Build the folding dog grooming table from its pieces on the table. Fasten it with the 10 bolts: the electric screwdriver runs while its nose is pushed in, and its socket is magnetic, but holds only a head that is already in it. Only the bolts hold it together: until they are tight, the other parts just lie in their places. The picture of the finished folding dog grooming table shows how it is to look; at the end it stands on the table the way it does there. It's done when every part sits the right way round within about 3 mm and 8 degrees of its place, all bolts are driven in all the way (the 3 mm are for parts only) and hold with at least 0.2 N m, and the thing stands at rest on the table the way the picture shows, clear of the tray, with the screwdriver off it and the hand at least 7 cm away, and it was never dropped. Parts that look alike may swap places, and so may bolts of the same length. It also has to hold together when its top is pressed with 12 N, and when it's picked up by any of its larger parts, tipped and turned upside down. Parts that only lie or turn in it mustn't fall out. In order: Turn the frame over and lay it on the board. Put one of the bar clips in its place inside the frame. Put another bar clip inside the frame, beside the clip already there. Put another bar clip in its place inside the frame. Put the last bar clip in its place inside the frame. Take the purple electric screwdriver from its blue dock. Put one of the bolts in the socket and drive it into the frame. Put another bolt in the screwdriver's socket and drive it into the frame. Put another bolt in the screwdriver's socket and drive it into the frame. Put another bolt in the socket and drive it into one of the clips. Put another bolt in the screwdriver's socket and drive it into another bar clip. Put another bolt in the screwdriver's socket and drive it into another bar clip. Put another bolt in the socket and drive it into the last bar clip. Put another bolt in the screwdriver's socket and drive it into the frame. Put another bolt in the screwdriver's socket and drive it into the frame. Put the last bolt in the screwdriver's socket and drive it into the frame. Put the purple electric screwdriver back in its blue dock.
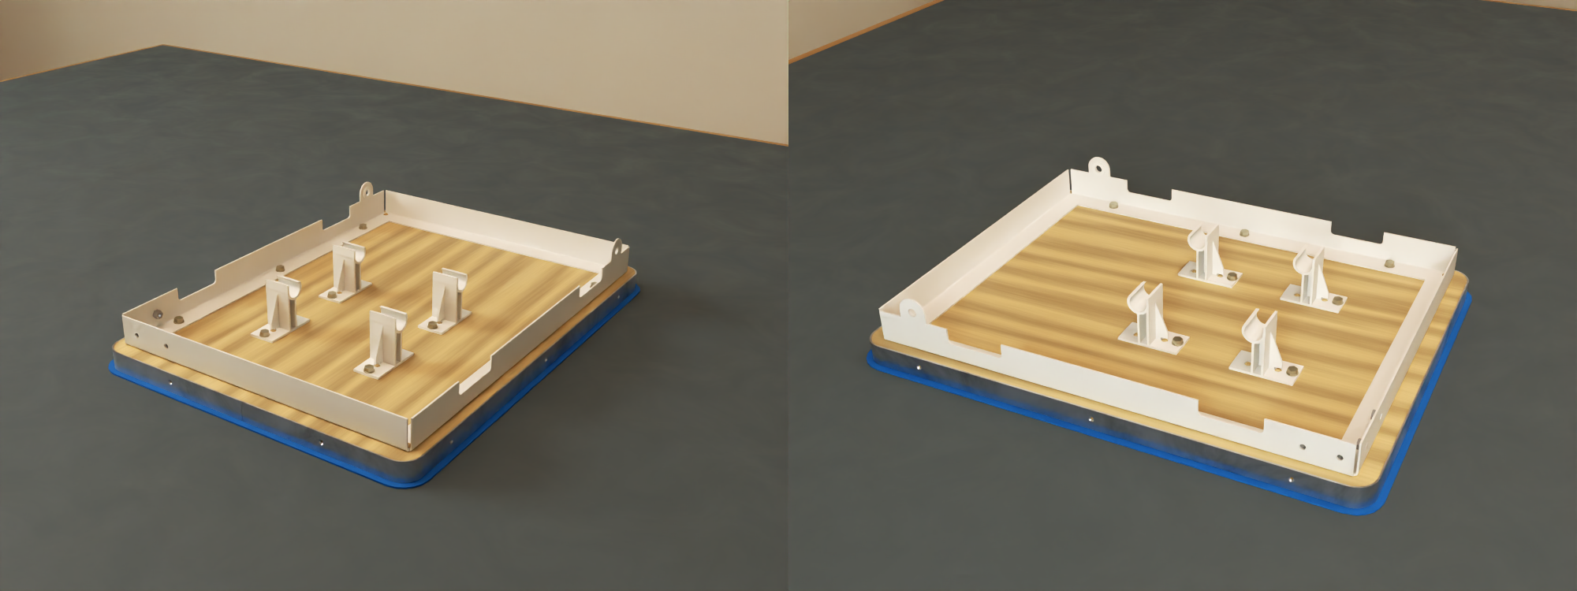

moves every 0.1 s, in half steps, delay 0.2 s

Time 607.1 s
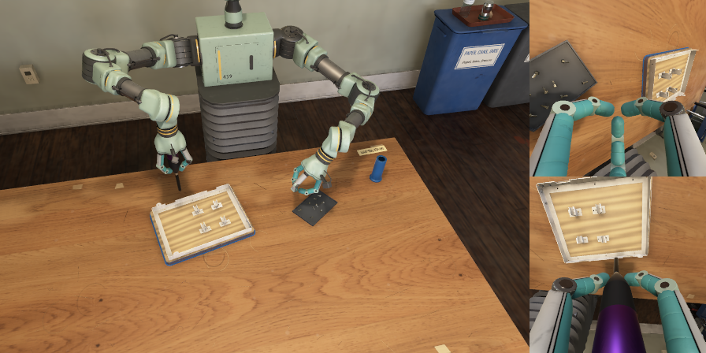C546 R426735481498600501402498519024t500479644i517509644m483509644e374669525 L530764483450585483451456425012t500514633i512493633m488493632e591716558

R451554493t502523487 L531518467541418460500
R478552499t502523487 L533524466536416458500
R495536502t502523487 L533536470528420459500
R502524504500500500500t502523487 L531550476523424462500
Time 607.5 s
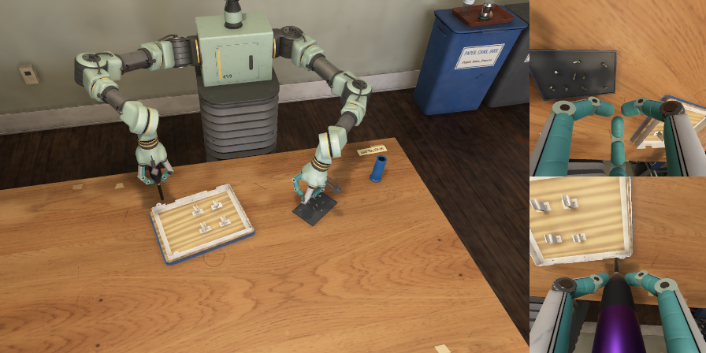C546 R413744478497600500402497520024t500479644i517509644m483509644e366675529 L536768477476597492488489401012t500514633i512493633m488493632e581708548

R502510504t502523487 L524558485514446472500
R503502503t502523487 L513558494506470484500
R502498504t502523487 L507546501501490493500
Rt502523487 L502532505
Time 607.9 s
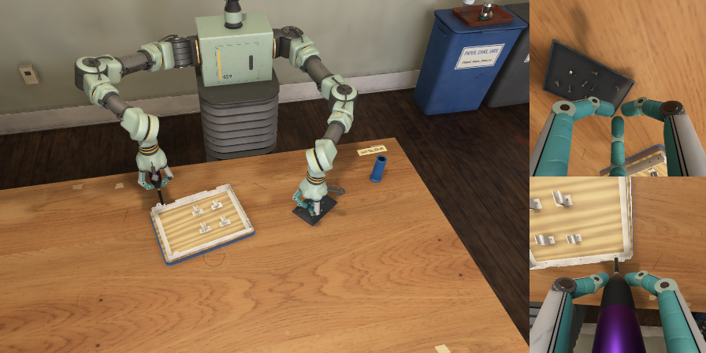C546 R412749478497600501402497520024t500479644i517509644m483509644e365678528 L541777473498600500528501404012t500514633i512493633m488493632e568707539

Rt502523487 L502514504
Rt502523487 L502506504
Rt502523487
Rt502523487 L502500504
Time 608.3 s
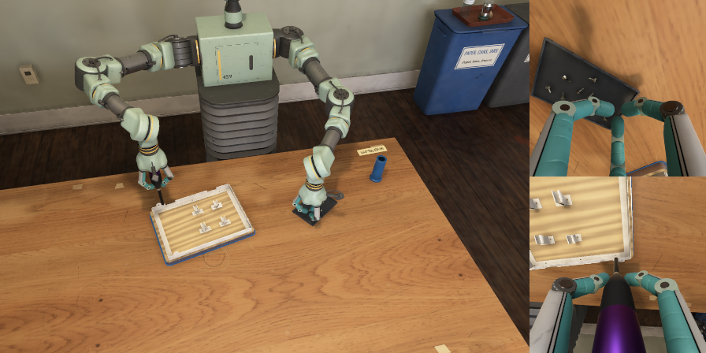C546 R412750478497600501402497520024t500479644i517509644m483509644e365678528 L542782473500600501530501405012t500514633i512493633m488493632e566711538

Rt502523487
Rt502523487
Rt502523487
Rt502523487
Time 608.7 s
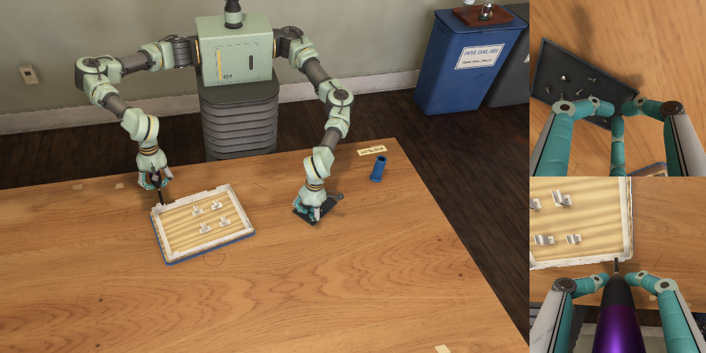C546 R412750478497600501402497520024t500479644i517509644m483509644e365678528 L542783473500600501530501405012t500514633i512493633m488493632e566711538

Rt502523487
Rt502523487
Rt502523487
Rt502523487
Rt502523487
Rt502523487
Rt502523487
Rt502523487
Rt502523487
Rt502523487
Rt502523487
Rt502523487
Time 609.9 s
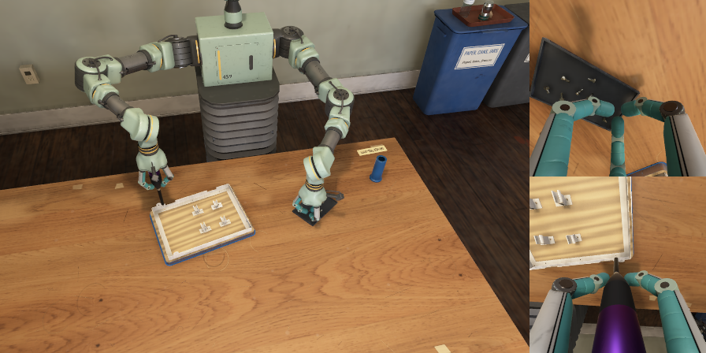C546 R412750478497600501402497520024t500479644i517509644m483509644e365678528 L542783473500600501530501405012t500514633i512493633m488493632e566711538

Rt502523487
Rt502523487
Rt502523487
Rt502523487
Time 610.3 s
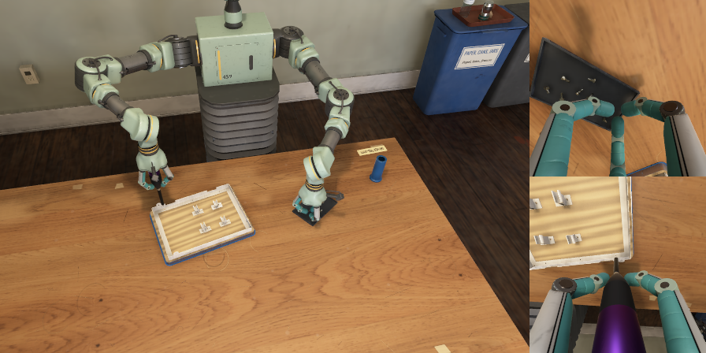C546 R412750478497600501402497520024t500479644i517509644m483509644e365678528 L542783473500600501530501405012t500514633i512493633m488493632e566711538

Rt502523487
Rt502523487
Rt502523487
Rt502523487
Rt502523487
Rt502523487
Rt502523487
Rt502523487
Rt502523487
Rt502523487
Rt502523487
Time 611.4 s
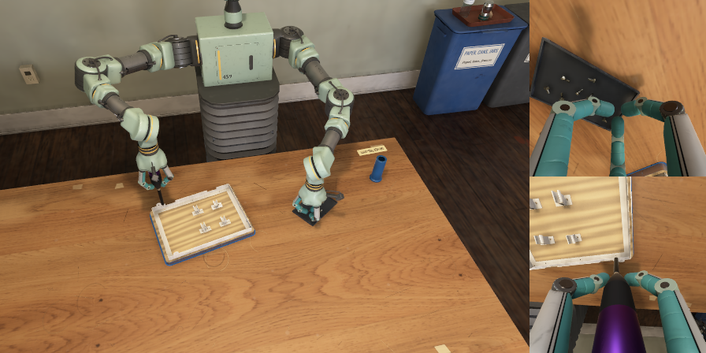C546 R412750478497600501402497520024t500479644i517509644m483509644e365678528 L542783473500600501530501405012t500514633i512493633m488493632e566711538

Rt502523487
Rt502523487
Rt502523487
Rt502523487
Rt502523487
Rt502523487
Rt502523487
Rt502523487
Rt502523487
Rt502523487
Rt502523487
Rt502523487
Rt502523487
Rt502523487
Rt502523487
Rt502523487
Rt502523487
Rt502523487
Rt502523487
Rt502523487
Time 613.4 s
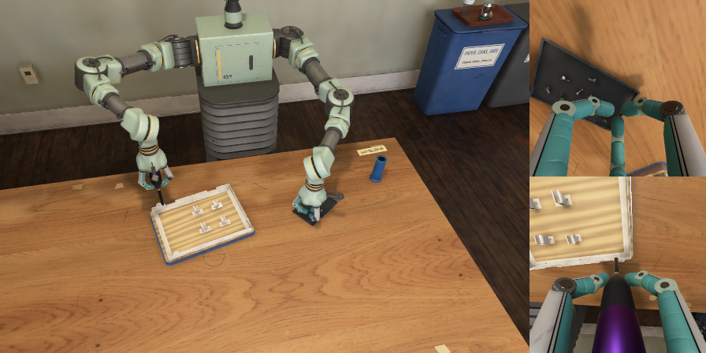C546 R412750478497600501402497520024t500479644i517509644m483509644e365678528 L542783473500600501530501405012t500514633i512493633m488493632e566711538

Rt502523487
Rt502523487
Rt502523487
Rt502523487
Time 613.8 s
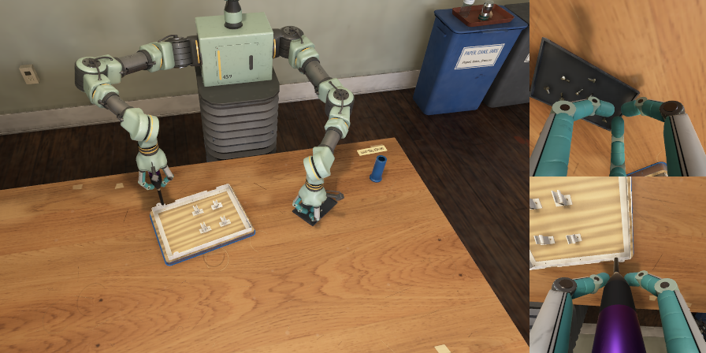C546 R412750478497600501402497520024t500479644i517509644m483509644e365678528 L542783473500600501530501405012t500514633i512493633m488493632e566711538

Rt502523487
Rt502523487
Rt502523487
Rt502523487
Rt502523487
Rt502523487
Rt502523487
